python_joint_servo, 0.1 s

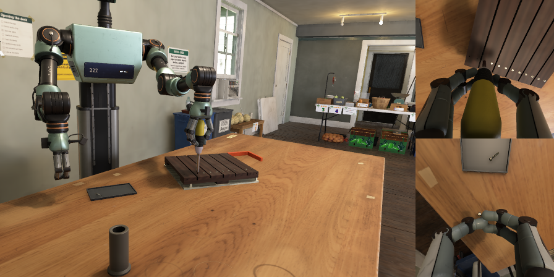R joints 28 7 78 7 -100 -2, 581 -290 827, 9 0 -100, 100 1 9, 0, tips 0 -4 129, 12 4 130, -12 3 130. L joints 56 -8 48 -4 -104 -82, 664 164 928, 0 -1 -100, -5 100 -1, 24, tips 0 20 145, 12 -21 146, -12 -21 146. Torso joints 722. Base. Camera 1544 -415 1168, -80 56 -21, 56 83 5
right.servo_j([0.487, 0.123, 1.356, 0.114, -1.750, -0.037])
right.gripper.move(0.000)
right.move_thumb(0.000, -0.004, 0.129)
right.move_index(0.012, 0.004, 0.130)
right.move_middle(-0.012, 0.003, 0.130)
left.servo_j([0.971, -0.132, 0.840, -0.073, -1.811, -1.424])
left.gripper.move(0.024)
left.move_thumb(0.000, 0.020, 0.145)
left.move_index(0.012, -0.021, 0.146)
left.move_middle(-0.012, -0.021, 0.146)
torso.move(0.722)
base.move(0.000, 0.000, 0.000)

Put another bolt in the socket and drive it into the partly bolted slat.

right.servo_j([0.491, 0.122, 1.350, 0.113, -1.749, -0.038])
right.move_thumb(0.000, 0.000, 0.126)
right.move_index(0.012, 0.001, 0.128)
right.move_middle(-0.012, 0.000, 0.129)
left.servo_j([0.972, -0.130, 0.817, -0.072, -1.793, -1.424])
left.gripper.move(0.009)
left.move_thumb(0.000, -0.001, 0.136)
left.move_index(0.012, -0.004, 0.141)
left.move_middle(-0.012, -0.004, 0.141)
